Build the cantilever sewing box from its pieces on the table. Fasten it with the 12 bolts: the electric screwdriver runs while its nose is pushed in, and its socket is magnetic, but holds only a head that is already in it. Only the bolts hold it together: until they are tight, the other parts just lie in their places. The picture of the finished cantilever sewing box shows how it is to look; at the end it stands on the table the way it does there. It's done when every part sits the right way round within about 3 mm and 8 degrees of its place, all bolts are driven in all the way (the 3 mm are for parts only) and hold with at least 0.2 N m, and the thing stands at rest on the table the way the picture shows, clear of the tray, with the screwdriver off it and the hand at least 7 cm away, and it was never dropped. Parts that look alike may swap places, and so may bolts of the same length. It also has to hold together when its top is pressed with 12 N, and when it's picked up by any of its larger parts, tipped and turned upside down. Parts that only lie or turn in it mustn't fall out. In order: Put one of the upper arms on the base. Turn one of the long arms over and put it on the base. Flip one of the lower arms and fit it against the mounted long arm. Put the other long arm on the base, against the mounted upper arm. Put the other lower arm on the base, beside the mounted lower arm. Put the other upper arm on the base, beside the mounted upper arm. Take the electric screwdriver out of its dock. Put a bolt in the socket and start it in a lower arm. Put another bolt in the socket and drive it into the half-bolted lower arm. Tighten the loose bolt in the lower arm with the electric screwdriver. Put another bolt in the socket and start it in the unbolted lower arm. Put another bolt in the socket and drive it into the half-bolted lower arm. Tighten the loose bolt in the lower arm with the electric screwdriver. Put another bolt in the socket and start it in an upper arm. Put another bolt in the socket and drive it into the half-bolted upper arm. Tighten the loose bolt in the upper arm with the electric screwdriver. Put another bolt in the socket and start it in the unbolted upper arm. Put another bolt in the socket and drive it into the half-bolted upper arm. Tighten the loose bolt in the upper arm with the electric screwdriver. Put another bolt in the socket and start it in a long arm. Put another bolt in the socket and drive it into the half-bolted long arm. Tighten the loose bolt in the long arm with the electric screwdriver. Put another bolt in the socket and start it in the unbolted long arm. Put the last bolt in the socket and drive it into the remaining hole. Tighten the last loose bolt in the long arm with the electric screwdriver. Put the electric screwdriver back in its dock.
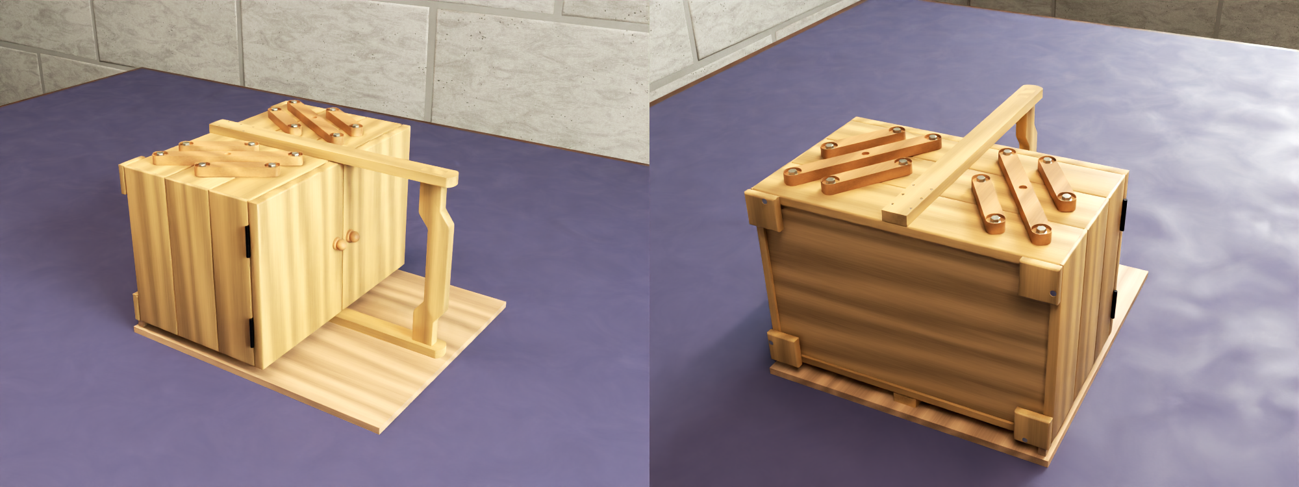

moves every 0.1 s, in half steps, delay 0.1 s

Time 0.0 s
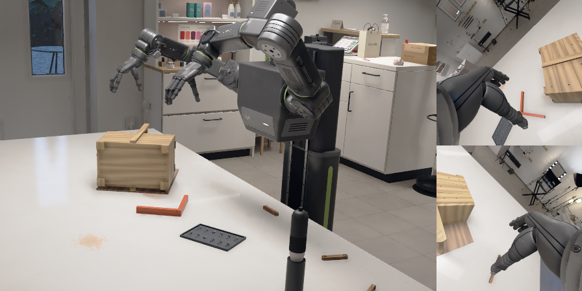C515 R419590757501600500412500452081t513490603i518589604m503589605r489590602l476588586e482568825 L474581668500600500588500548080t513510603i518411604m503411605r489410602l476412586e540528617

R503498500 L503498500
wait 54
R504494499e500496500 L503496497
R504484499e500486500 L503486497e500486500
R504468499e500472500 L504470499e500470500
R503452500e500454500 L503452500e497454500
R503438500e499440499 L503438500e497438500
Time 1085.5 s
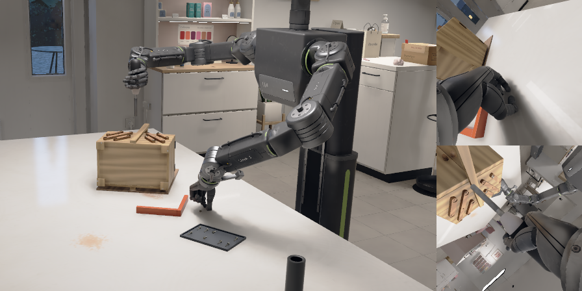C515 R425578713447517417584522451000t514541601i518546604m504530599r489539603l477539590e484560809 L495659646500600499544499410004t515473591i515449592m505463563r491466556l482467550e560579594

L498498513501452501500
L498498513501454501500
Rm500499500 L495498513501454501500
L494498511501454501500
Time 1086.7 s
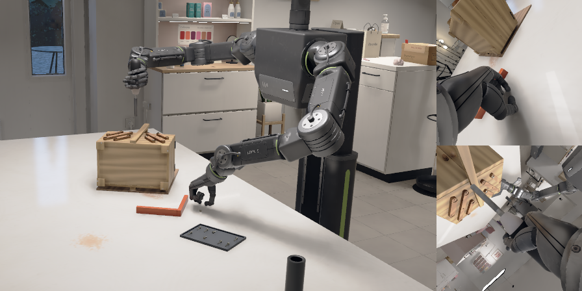C515 R425578713447517417584522451000t514541601i518546604m504529599r489539603l477539590e484560809 L493657649500600500583500445004t515473591i515449592m505463563r491466556l482467550e567585594

L501496499500500500500
Rm500497498
hold
hold
Rm500499499
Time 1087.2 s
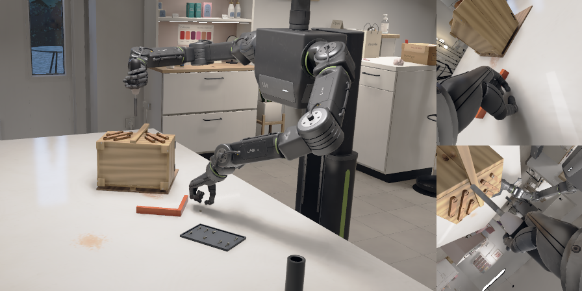C515 R425578713447517417584522451000t514541601i518546604m505529598r489539603l477539590e484560809 L492657649500600500583500445004t515473591i515449592m505463563r491466556l482467550e566584594

hold
Rm500499500 L503496497501500499500
L500496494506500497500t500499500
L499492487510500493500
Rm500498499 L495490480517500489500
L494488476520498486500
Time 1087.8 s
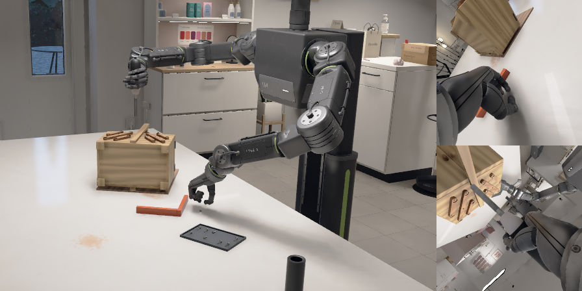C515 R425578713447517417584522451000t514541601i518546604m504529599r489539603l477539590e484560809 L492656648503600504583500445003t515472591i515449592m505463563r491466556l482467550e565581593

Rl499499500 L492486474523498486500
L494486476520498486500
L495488483516498491500
L497492489511500495500
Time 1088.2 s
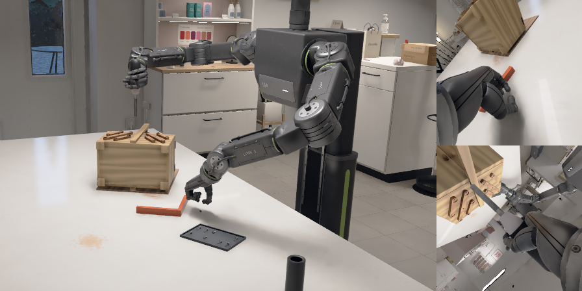C515 R425578713447517417584522451000t514541601i518546604m504529599r489539603l477540591e484560809 L491654644511598516584500446003t515472591i515449592m505463563r491466556l482467550e563578592

L500496494506500497500
hold
hold
hold
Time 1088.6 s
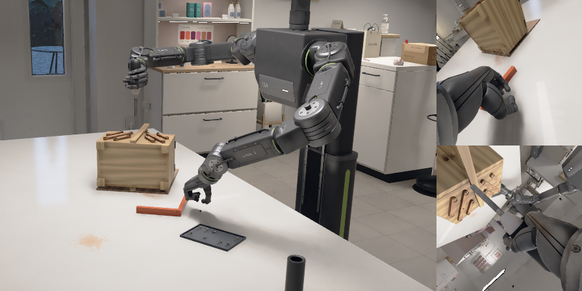C515 R425578713447517417584522451000t514541601i518546604m504529599r489539603l477540591e484560809 L491654644512598518584500446003t515472591i515449592m505463563r491466556l482467550e563578592

hold
hold
hold
hold
hold
hold
hold
hold
Rl500498500
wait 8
Rt505516493l501498499
hold
Rt505516492
hold
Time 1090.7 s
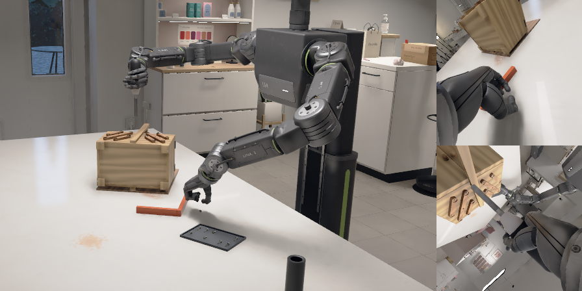C515 R425578713447517417584522451000t514541601i518546604m504529598r489539603l477538591e484560809 L491654644512598518584500446003t515472591i515449592m505463563r491466556l482467550e563578592

hold
hold
hold
hold
hold
Rl500499500
hold
hold
hold
hold
hold
hold
hold
Rm500499499
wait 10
Rl501498499
hold
hold
hold
hold
hold
hold
Rl500499499
hold
hold
Rl499499500
hold
hold
hold
hold
L503498500500498500500
L504498499499492501500
L504498496496484501500
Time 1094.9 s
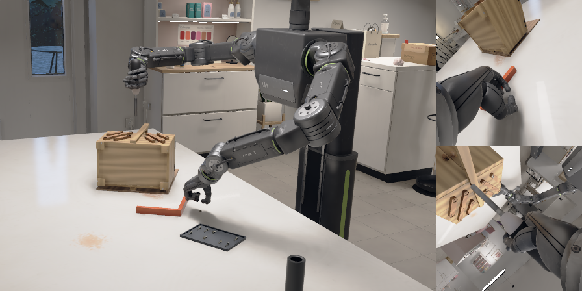C515 R425578713447517417584522451000t514541601i518546604m504529598r489539603l477539590e484560809 L491654644512598518584500446003t515472591i515449592m505463563r491466556l482467550e564578592

L507500493493476501500
L507500490490466501500
L507500490489460503500
L507498490489454503500
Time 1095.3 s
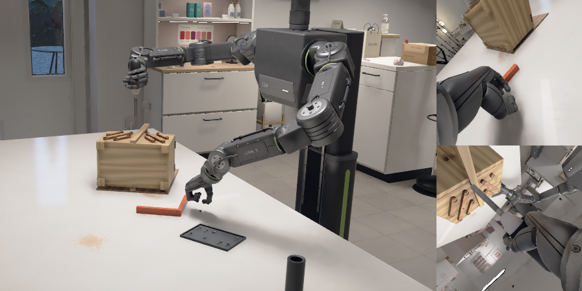C515 R425578713447517417584522451000t514541601i518546604m504529598r489539603l477539590e484560809 L491654643509598515591498459003t515472591i515449592m505463563r491466556l482467550e567578591

L509498489487452504500
L509498486487452504500
L506498486486450505500
L506498486484450504500
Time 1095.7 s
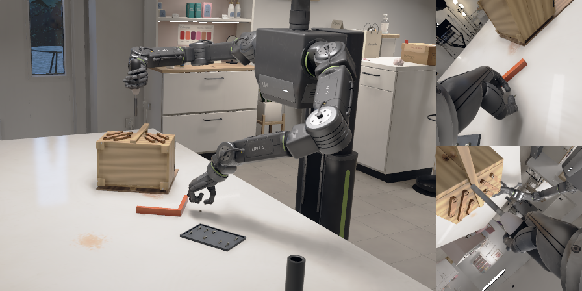C515 R425578713447517417584522451000t514541601i518546604m504529598r489539603l477539590e484560809 L492654641505599510599497484003t515472591i515449592m505463563r491466556l482467550e573584593

L507498487486450502500
L507498487487454504500e505528517
L507498490489458503500
L506500492490468501500
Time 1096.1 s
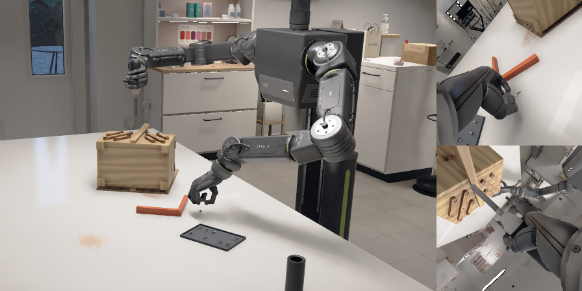C515 R425578713447517417584522451000t514541601i518546604m504529598r489539603l477539590e484560809 L493654638501600504599498511003t515472591i515449592m505463563r491466556l482467550e575589596

L504500496493476501500
L503500497496486501500
L503498497
hold
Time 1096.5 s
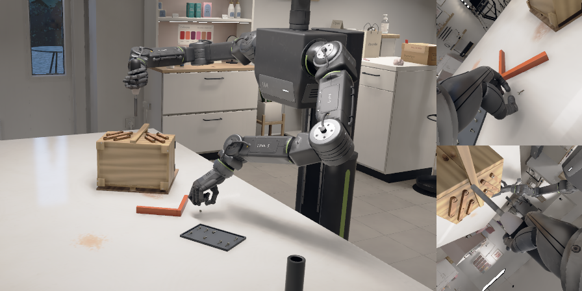C515 R425578713447517417584522451000t514541601i518546604m504529598r489539603l477539590e484560809 L493654637500600500597500525003t515472591i515449592m505463563r491466556l482467550e574591597

Rl499499500
hold
hold
Rm500499500l499498499
hold
hold
hold
Rl499499500
hold
Rm500498498
hold
Rm500499499
hold
Rl500498499
hold
hold
Rl499499500
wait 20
L503500500
L501502501
L501504504
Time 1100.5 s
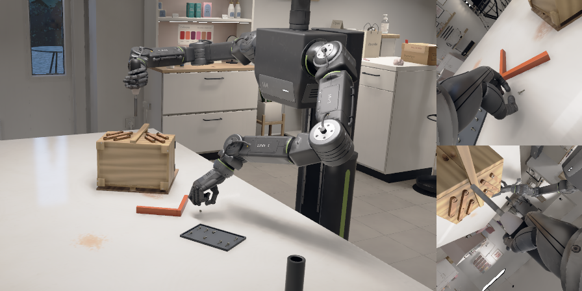C515 R425578713447517417584522451000t514541601i518546604m504530598r489539603l477540591e484560809 L493654637500600500597500525003t515472591i515449592m505463563r491466556l482467550e574592597

L500504506500502500500
L498506507500504500500
L497506508499506501500
L497506508
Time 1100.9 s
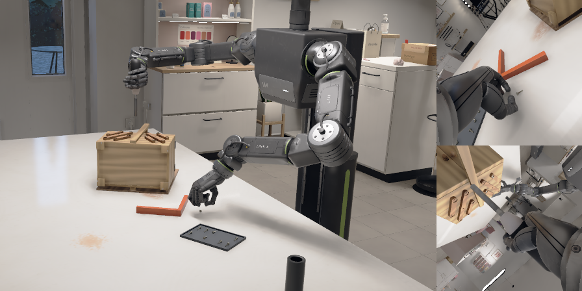C515 R425578713447517417584522451000t514541601i518546604m504530598r489539603l477540591e484560809 L492655638500600500597500523003t515472591i515449592m505463563r491466556l482467550e574592598

Rl500498499 L497506508500504500500
L498506507500504500500
L500506508500504500500
L500506508500504500500
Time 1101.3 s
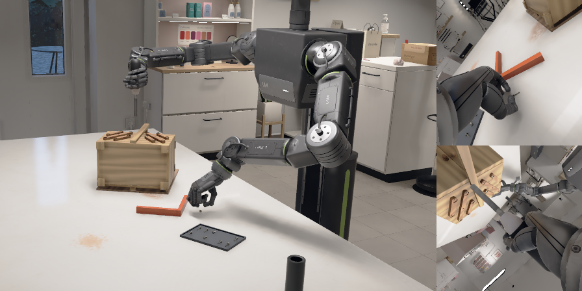C515 R425578713447517417584522451000t514541601i518546604m504530598r489539603l477539590e484560809 L492656640500600499598500521003t515472591i515449592m505463563r491466556l482467550e573593599

Rl499499500 L498506507500504500500
L500506506
Rt506516492 L500508503
L503510500
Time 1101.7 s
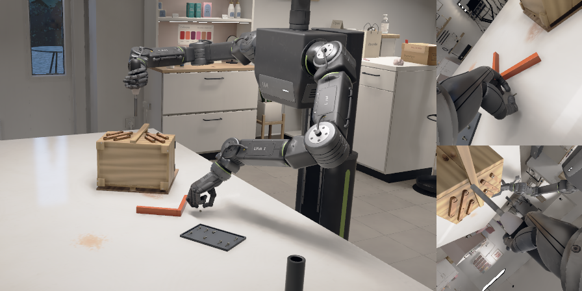C515 R425578713447517417584522451000t514541601i518546604m504530598r489539603l477539590e484560809 L491657641501600499598500519003t515472591i515449592m505463563r491466556l482467550e572594599

L503510500
L503510500
hold
L501504499
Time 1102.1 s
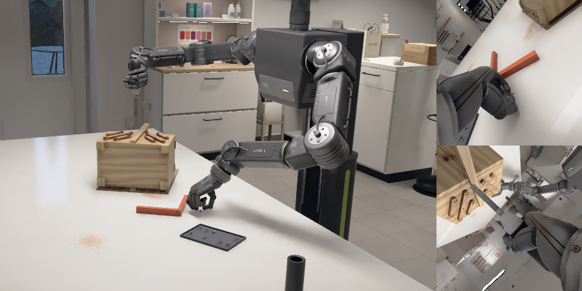C515 R425578713447517417584522451000t514541601i518546604m504530598r489539603l477539590e484560809 L491659641501600499598500519003t515472591i515449592m505463563r491466556l482467550e572594600

L501504499
hold
hold
L503502500
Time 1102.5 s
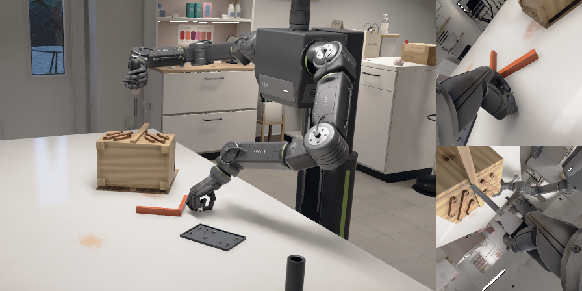C515 R425578713447517417584522451000t514541601i518546604m504530598r489539603l477539590e484560809 L491660641501600499598500519003t515472591i515449592m505463563r491466556l482467550e572595600

L503502500
L503498500
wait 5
Rl499499500
L501500499
L503502500
L503504500t500499499i500501499
Lt500497498i500504498m500500498r500500498l500500499
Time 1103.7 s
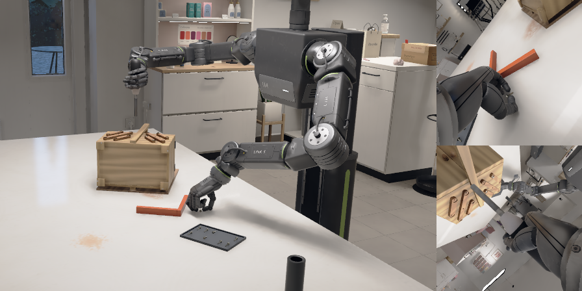C515 R425578713447517417584522451000t514541601i518546604m504530598r489539603l477540591e484560809 L491660641500600499598500519003t515472590i515449591m505463563r491466556l482467550e572595600

Lt501494498i501506498m500500497l501500498
Lr500500497
Lt500498500i500502500m500500497l501500498
Lt500498499i500502500m500500497r500500498l500500498
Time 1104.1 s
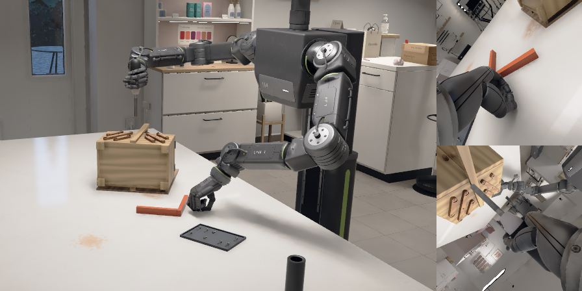C515 R425578713447517417584522451000t514541601i518546604m504530598r489539603l477540591e484560809 L491660641501600499598500519000t515467589i516454589m505463559r492466553l483467548e572595600

Lt500499500i500501501r500500498l500500498
Li500501500m500500497r500500498l500500498
Lt500498500i500502500r500499498l500499498
hold
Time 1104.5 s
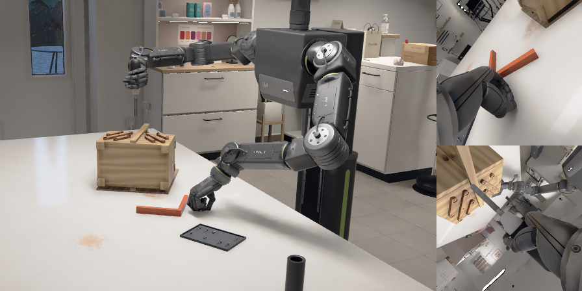C515 R425578713447517417584522451000t514541601i518546604m504530598r489539603l477540591e484560809 L491660641500600499598500519000t515466589i516455590m505463556r492466551l482467546e572595600

Rl500498499
Lr500499499
Lm500500501
hold
Rl499499500
L503500497
L503494497
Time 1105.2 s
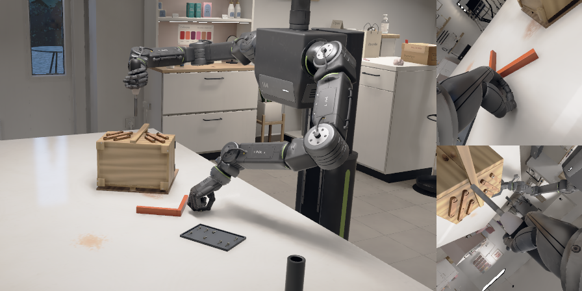C515 R425578713447517417584522451000t514541601i518546604m504530598r489539603l477539590e484560809 L491660641500600499598500519000t515466589i516455590m505463556r492465549l482466545e572595600

L501490499
L501484499t500497499i501503499
L503482500t500496498i501504498m500500499
L503482500t500495498i501505498m500499498r500499499l500499499
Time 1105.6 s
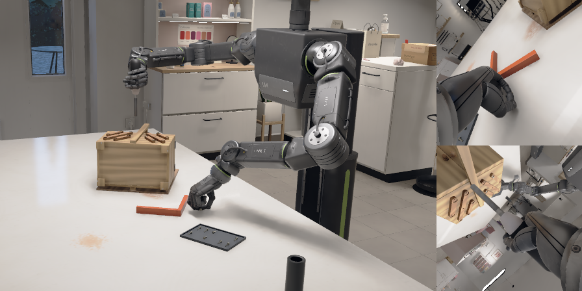C515 R425578713447517417584522451000t514541601i518546604m504530598r489539603l477539590e484560809 L491658641501600499598500519000t515466590i516455591m505463556r492465549l482466545e572594600

L503484500r500499498
Lm500499498l500499499
Ll500500499
Ll500500499
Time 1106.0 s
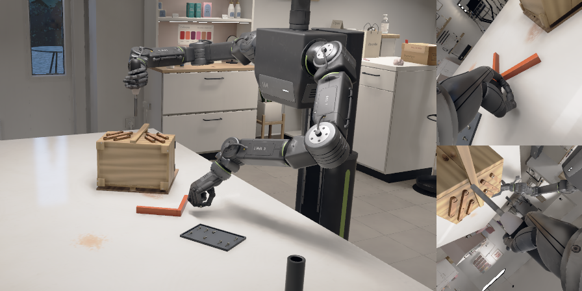C515 R425578713447517417584522451000t514541601i518546604m504530598r489539603l477539590e484560809 L491656641501600499598500519000t515466590i516455591m505462553r492464548l482465543e572594599

hold
Li501505497
hold
hold
L506496497
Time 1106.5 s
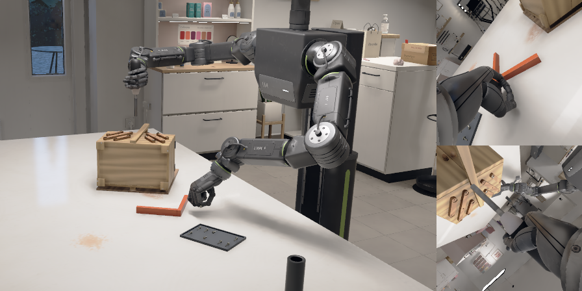C515 R425578713447517417584522451000t514541601i518546604m504530598r489539603l477539590e484560809 L491656641501600499598500519000t515466590i517455591m505462553r492464547l482465543e572594599

L511494495
L524494488
L539494480
L557496468t501495498
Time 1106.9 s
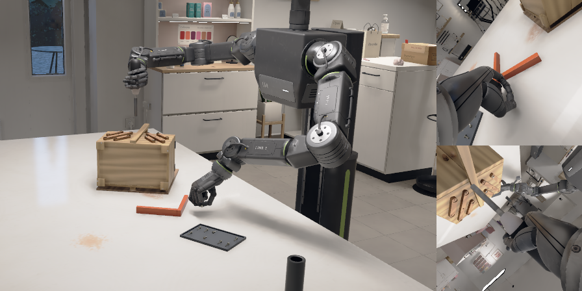C515 R425578713447517417584522451000t514541601i518546604m504530598r489539603l477539590e484560809 L493656640501600499598500519000t515466590i517455591m505462553r492464547l482465543e575592598

L572496460
L579498455500504500500
L576498458500510500500
L565498466500518500500
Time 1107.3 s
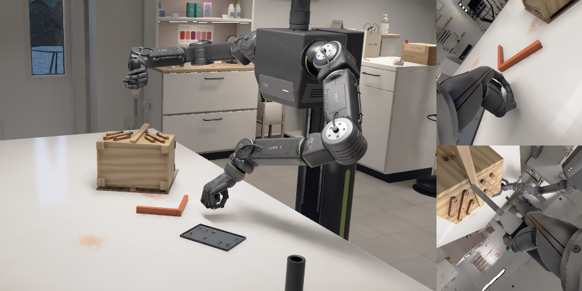C515 R425578713447517417584522451000t514541601i518546604m504530598r489539603l477539590e484560809 L504655633500600499598500518000t515466590i517455591m505462553r492464547l482465543e587587593

L550498474500528500500
L534500484500536500500
L523500489500544500500
L517500492501548499500
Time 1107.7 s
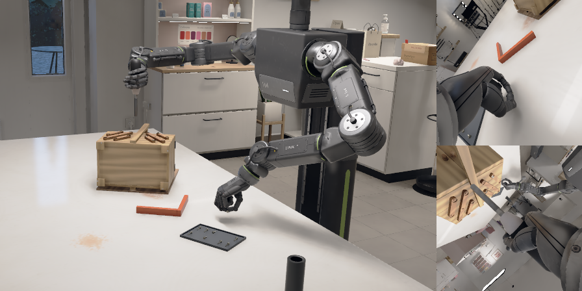C515 R425578713447517417584522451000t514541601i518546604m504530598r489539603l477539590e484560809 L512655630500600499600500502000t515466590i517455591m505462553r492464547l482465543e593580590

L514500492503548500500e493458481
L513500493503548500500
L512500492501550501500
L513500493500550500500i500505496
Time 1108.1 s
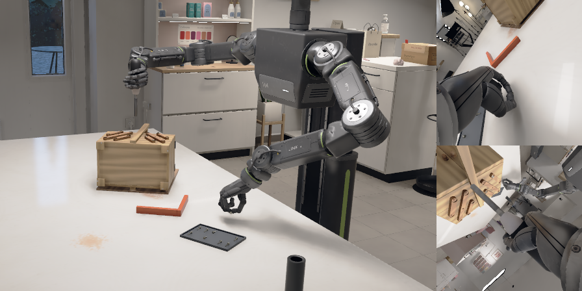C515 R425578713447517417584522451000t514541601i518546604m504530598r489539603l477539590e484560809 L514656629500600499597500475000t515466590i517455591m505462553r492464547l482465543e592574587

L513498493500550500500
L514498495500550500500
L511500495500550500500i501505497
L512500492500550500500e449454487
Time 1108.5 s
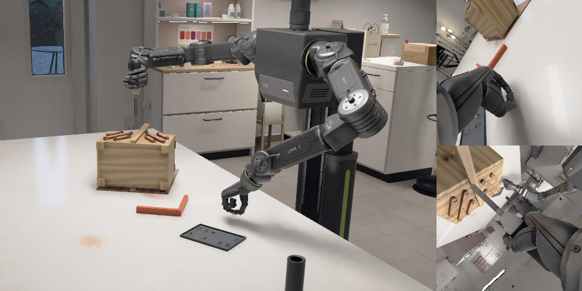C515 R425578713447517417584522451000t514541601i518546604m504530598r489539603l477539590e484560809 L516656628500600499585500448000t515466590i516455591m505462553r492464547l482465543e587567585

L512500492500548500500e465472495
L512498492500548500500
L513498496501550499500
L513498496503552500500
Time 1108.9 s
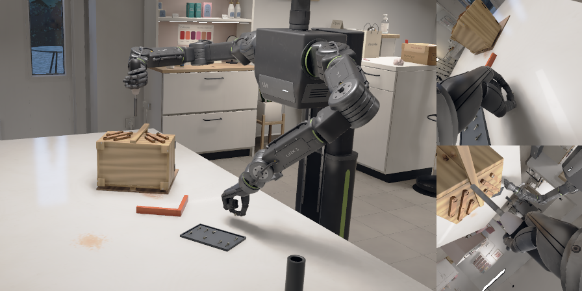C515 R425578713447517417584522451000t514541601i518546604m504530598r489539603l477539590e484560809 L518656626500600499568499427000t515466590i516455591m505462553r492464547l482465543e583563584

L511498497503552500500
L513500496501552501500
L513500496500550500500
L511500495500550500500
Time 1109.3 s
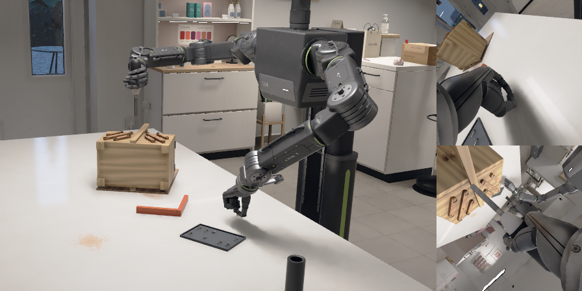C515 R425578713447517417584522451000t514541601i518546604m504530598r489539603l477539590e484560809 L520656626500600500544500410000t515466590i516455591m505462553r492464547l482465543e582566585

L511500495500550500500
L511500495500550500500
L514500495500550500500
L513500493500550500500
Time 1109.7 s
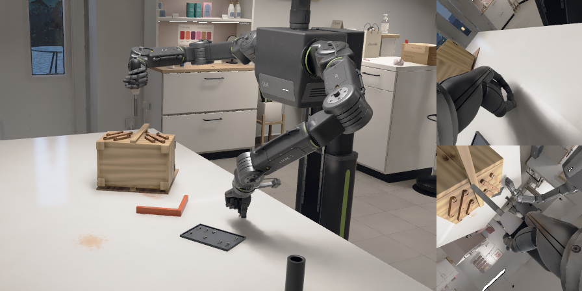C515 R425578713447517417584522451000t514541601i518546604m504530598r489539603l477539590e484560809 L521656625500600500517500402000t515466590i516455591m505462553r492464547l482465543e578568586

L513500493500550500500
L511500495500550500500
L511500495500548500500e465502503
L511502495500546500500
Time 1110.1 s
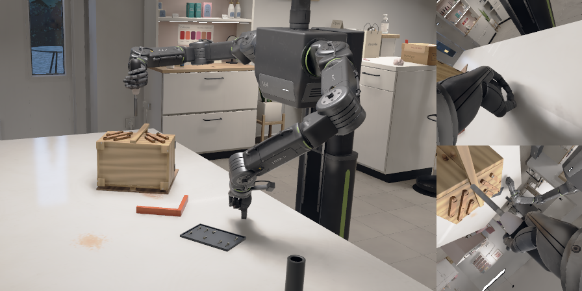C515 R425578713447517417584522451000t514541601i518546604m504530598r489539603l477539590e484560809 L523656623499600500489500401000t515466590i516455591m505462553r492464547l482465543e574568586

L510504496499542499500
L510506496499532499500
L507510499500522500500
L506510500500514500500
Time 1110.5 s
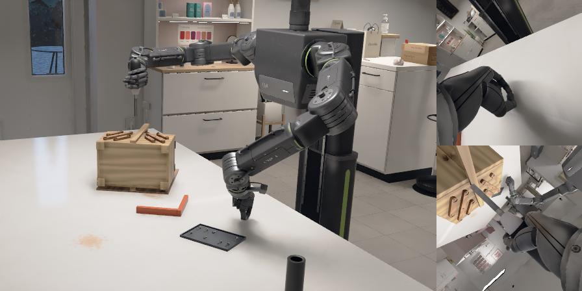C515 R425578713447517417584522451000t514541601i518546604m504530598r489539603l477539590e484560809 L524657623500600500467500405000t515466590i516455591m505462553r492464547l482465543e570569587

L503508500
hold
hold
hold
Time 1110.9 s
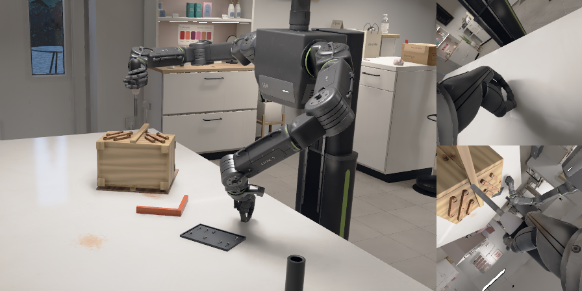C515 R425578713447517417584522451000t514541601i518546604m504530598r489539603l477539590e484560809 L525659623500600500463500407000t515466590i516455591m505462553r492464547l482465543e569570587

L503500500
Rl500499500
hold
L503500500
L503504500
L501506499
hold
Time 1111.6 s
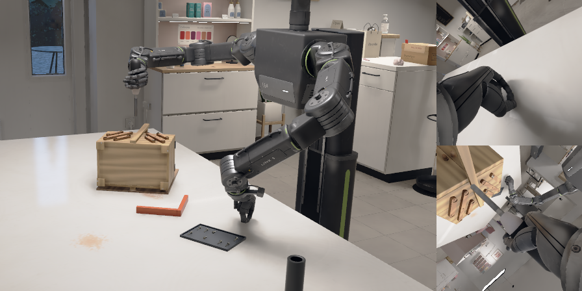C515 R425578713447517417584522451000t514541601i518546604m504530598r489539603l477539591e484560809 L525659623500600500463500407000t515466590i516455591m505462553r492464547l482465543e569570587

L501504499
hold
Lt500498499i500502499
Lt500500501i500500501
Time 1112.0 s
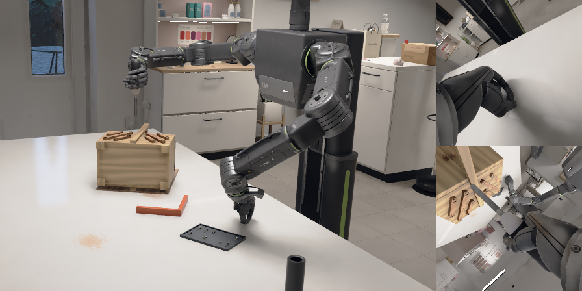C515 R425578713447517417584522451000t514541601i518546604m504530598r489539603l477539591e484560809 L525660623500600500463500407000t515466590i516455591m505462553r492464547l482465543e569570588

Lt500501500i500499500
Rm500499500 Lt500502500i500498500
Lt500503500i500497500
Lt500504500i500496500
